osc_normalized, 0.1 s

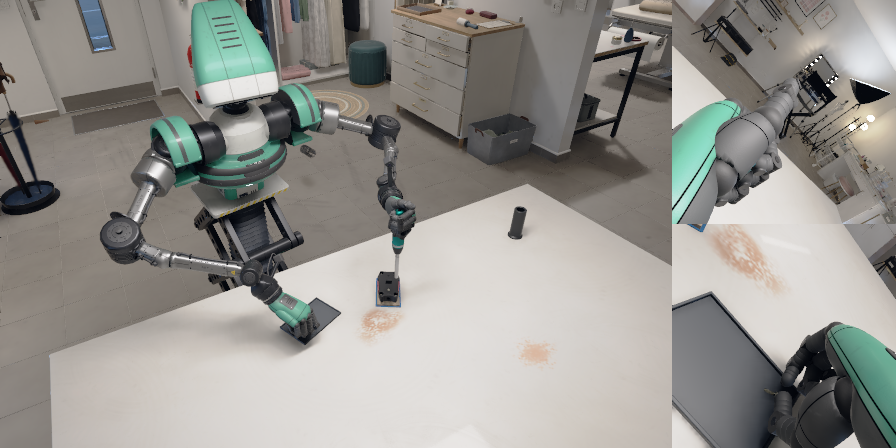R 546 -132 775, 7 4 -100, 86 51 8, 0, tips 17 36 106, 19 58 108, 7 44 75, -10 40 66, -21 39 60. L 615 100 1053, 34 -94 1, -94 -34 -4, 0, tips 66 -94 80, 22 -36 65, 5 -35 67, -11 -28 58, -27 -36 69. Base. Camera 1316 -553 1738, -67 47 -58, 60 80 -4

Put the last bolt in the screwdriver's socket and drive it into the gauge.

[0.001, 0.010, -0.016, 0.000, 0.000, 0.000, 1.00, 0.000, 0.000, 0.000, 0.000, 0.000, 0.000, 0.000, 0.000, 0.000, 0.000, 0.000, 0.000, 0.000, 0.000, 0.000, 0.000, 0.000, 0.000, 0.000, 0.000, 0.000, 1.00, 0.000, 0.000, 0.000, 0.000, 0.000, 0.000, 0.000, 0.000, 0.000, 0.000, 0.000, 0.000, 0.000, 0.000, 0.000, 0.000, 0.000, 0.000]
